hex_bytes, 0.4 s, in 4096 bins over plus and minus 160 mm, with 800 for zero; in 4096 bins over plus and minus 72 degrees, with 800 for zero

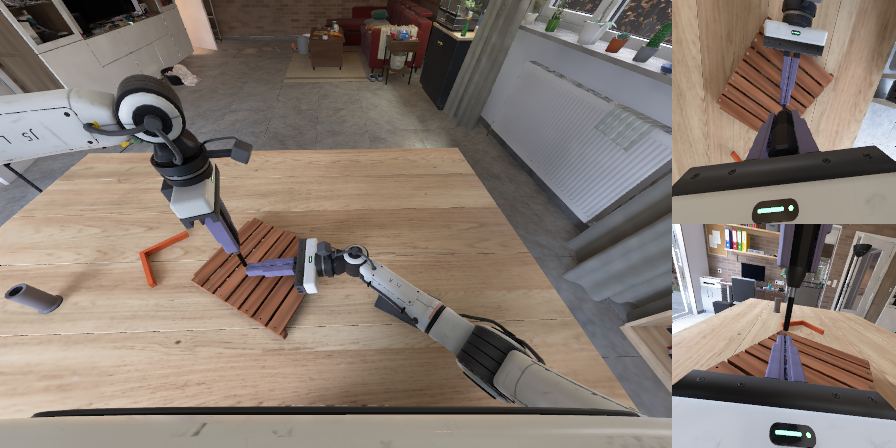R -208 501 272, -99 12 -2, -2 0 100, 2. L -217 375 273, 0 100 -1, 32 -1 -95, 29. Base. Head 0 50. Camera 583, 0 77 64, 100 0 0

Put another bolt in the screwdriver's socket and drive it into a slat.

800800800800800800FF680E80283A800800800FFF800800800800800
